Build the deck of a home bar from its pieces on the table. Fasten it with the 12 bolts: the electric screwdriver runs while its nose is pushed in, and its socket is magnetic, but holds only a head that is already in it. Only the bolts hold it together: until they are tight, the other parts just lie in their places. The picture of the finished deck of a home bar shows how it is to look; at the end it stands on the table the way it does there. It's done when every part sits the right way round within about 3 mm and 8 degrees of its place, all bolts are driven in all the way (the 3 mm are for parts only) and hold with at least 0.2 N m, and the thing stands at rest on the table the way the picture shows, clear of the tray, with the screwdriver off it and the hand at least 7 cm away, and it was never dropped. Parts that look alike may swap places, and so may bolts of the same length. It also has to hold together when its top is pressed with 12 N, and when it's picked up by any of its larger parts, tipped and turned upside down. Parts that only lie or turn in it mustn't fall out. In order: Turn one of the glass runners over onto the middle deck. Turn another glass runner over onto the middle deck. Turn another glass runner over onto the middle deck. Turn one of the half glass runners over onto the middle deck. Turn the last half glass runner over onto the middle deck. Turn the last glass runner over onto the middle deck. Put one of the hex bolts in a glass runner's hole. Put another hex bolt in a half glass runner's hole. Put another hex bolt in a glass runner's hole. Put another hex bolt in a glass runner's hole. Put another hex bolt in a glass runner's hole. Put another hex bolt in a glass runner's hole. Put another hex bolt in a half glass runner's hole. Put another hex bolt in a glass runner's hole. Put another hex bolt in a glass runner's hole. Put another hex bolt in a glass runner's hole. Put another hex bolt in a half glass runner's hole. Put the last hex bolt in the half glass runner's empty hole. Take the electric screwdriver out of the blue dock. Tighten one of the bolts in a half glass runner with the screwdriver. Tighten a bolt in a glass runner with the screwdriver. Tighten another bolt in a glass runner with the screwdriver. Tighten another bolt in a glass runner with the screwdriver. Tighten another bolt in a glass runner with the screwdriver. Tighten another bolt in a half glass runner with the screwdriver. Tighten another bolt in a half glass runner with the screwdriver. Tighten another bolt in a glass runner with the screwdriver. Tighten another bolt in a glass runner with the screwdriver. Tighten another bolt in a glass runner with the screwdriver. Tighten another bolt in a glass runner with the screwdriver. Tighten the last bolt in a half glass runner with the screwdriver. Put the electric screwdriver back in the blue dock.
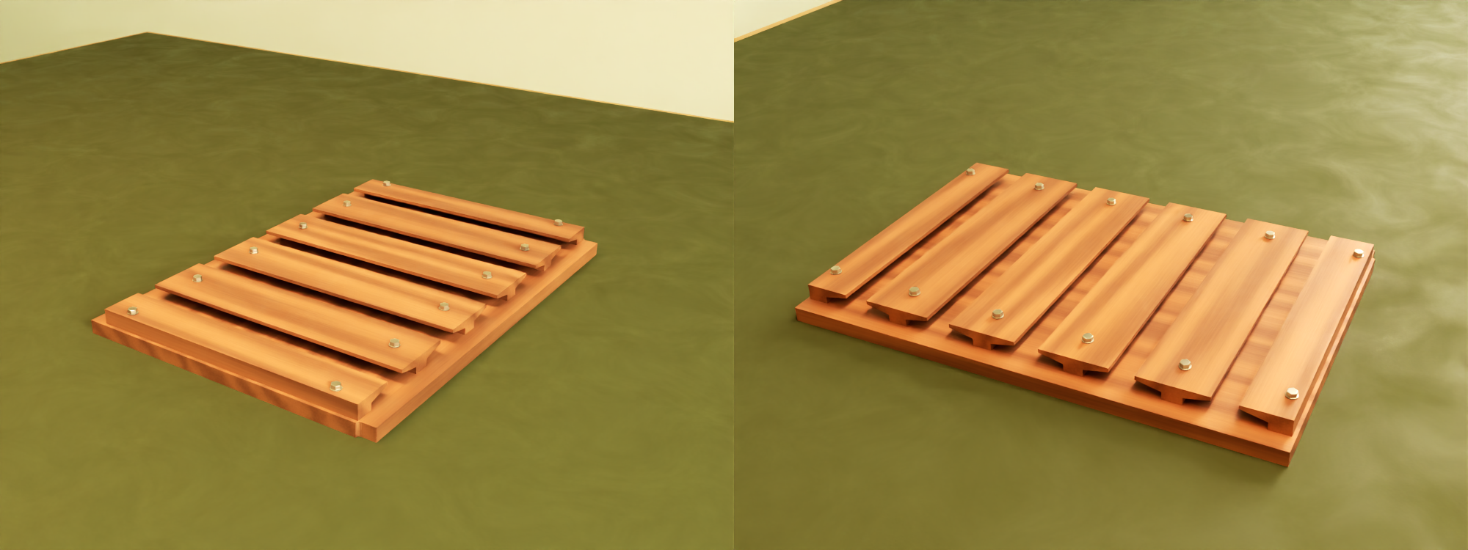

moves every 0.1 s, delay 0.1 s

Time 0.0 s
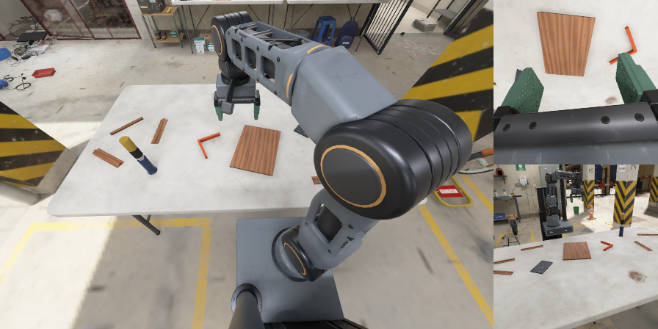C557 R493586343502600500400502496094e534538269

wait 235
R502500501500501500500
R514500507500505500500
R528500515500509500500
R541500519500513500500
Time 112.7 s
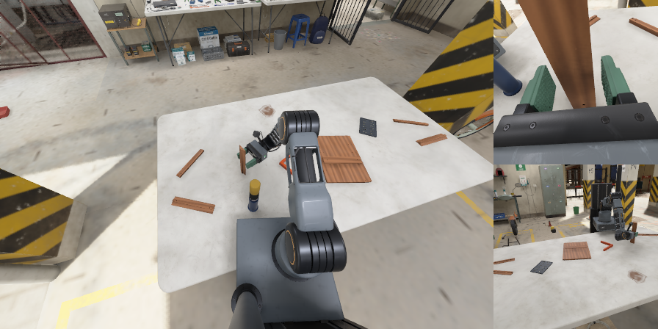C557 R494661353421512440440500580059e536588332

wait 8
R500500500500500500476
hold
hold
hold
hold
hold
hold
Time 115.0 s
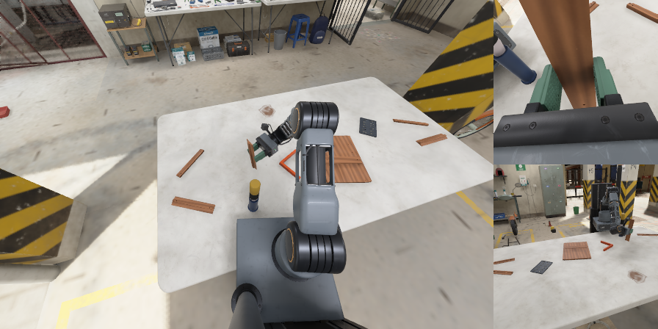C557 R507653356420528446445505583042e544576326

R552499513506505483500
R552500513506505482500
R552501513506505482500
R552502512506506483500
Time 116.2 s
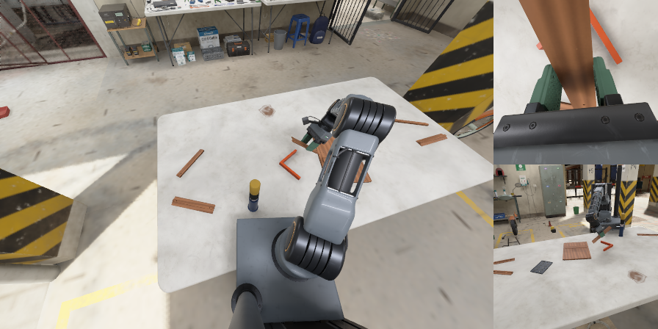C557 R572656372455586476474513596042e566569317

R552512513505505482500
R551512512505505483500
R551514512506506483500
R550515512506505482500
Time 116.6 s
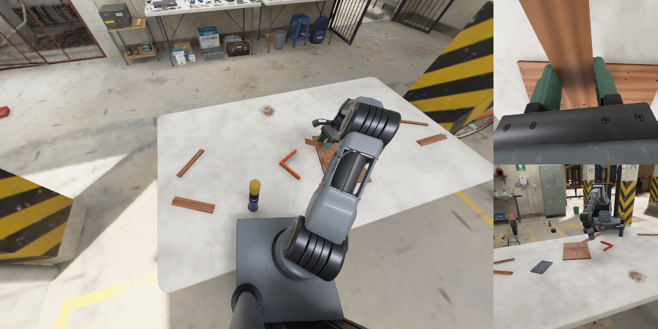C557 R594660377476596486485511598042e571573317

R549516513506505483500
R548520513505505484500
R546524512505505485500
R536526510504504487500
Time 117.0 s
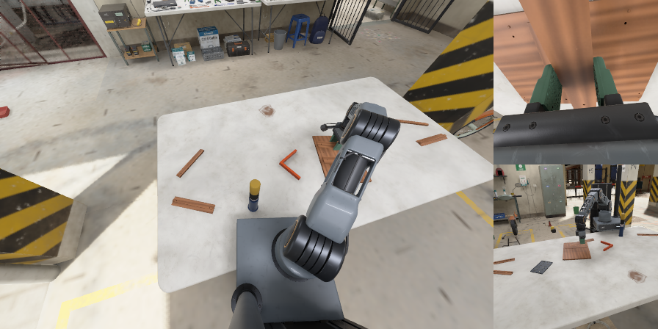C557 R614667382498600495494505600042e576580319

R522524507503502491500
R511521504502501495500
R503517501
R500511500
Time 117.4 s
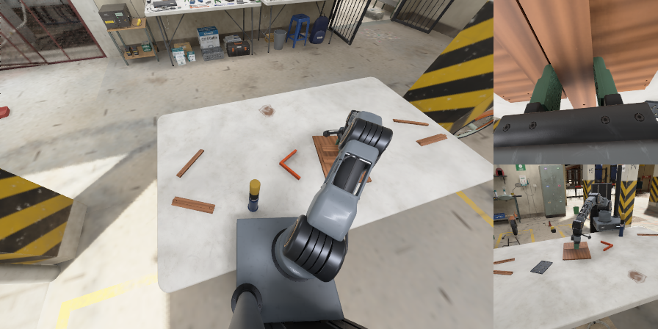C557 R625676385511599499498501600042e580589321

hold
hold
hold
hold
hold
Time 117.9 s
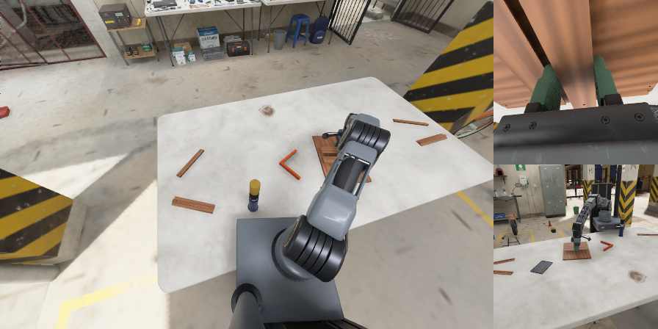C557 R625679385512599499498501600042e580590321

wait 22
R500502499
R500504499
R500505499
R500504500
R500503500
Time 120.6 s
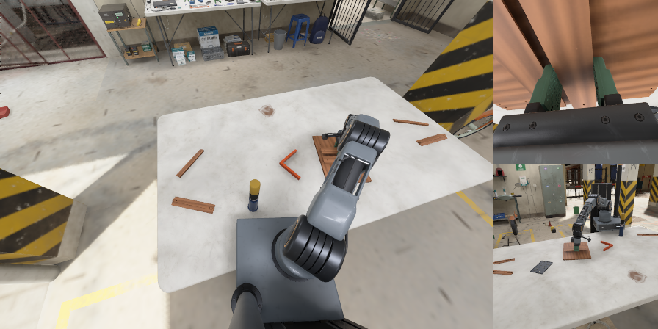C557 R625681385512599499498501600042e580591321

R500503500
hold
R500502500
R500502500
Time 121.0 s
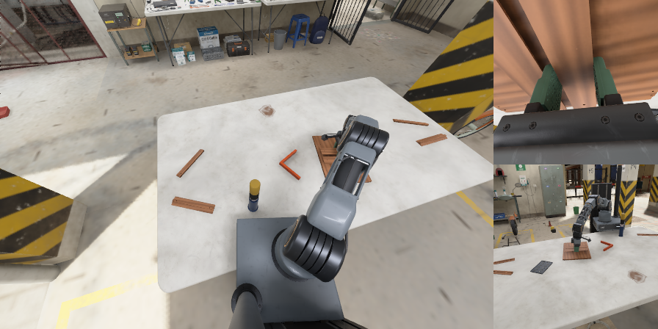C557 R625682385512599499498501600042e580591322

hold
R500502499
hold
hold
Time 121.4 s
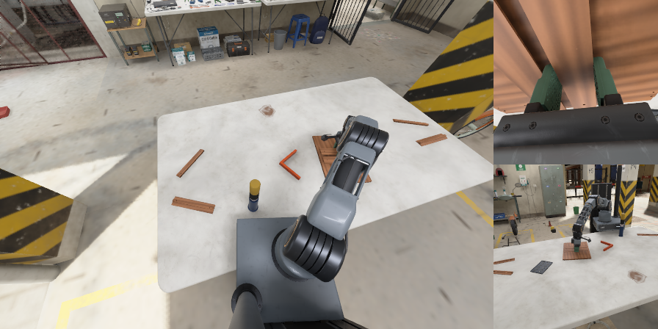C557 R625682385512599499498501600042e580592322

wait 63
R500502500500500500514
R500502500500500500506
hold
hold
hold
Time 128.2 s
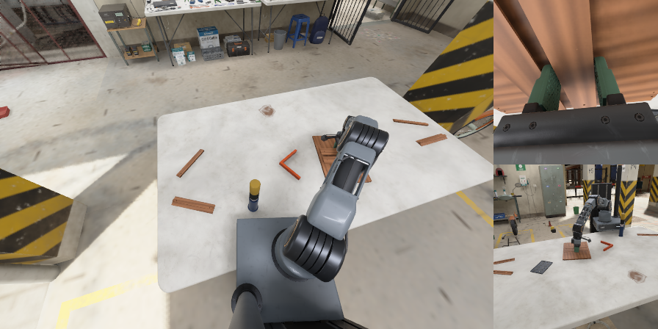C557 R625683385512599499498501600048e580592322

R500498500
R500495500
R500491500
R500489500
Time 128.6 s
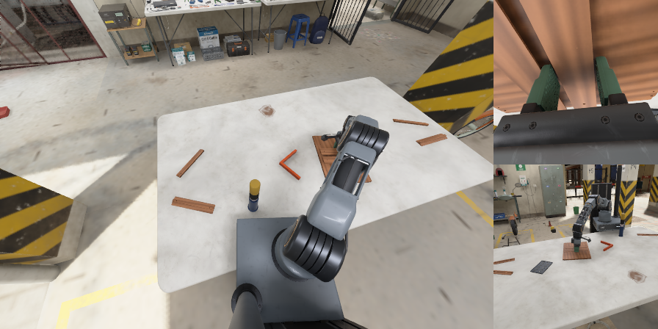C557 R625682385512599500498501600048e580591322

R495484501500500501500
R488478501
R473476503500500502500
R459481504500501504475
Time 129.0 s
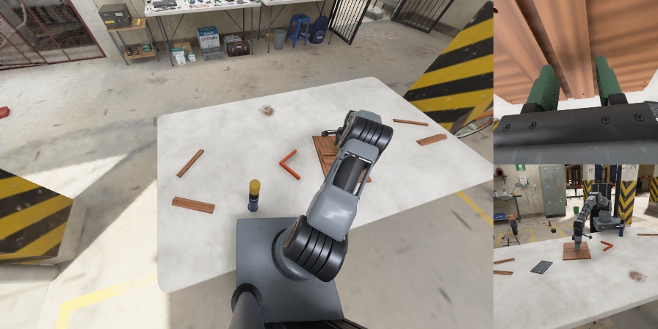C557 R622674385511599500498500600048e578586321

R448485504500502505500
R446489502500502505500
R445490500500501506500
R446492498501501506500
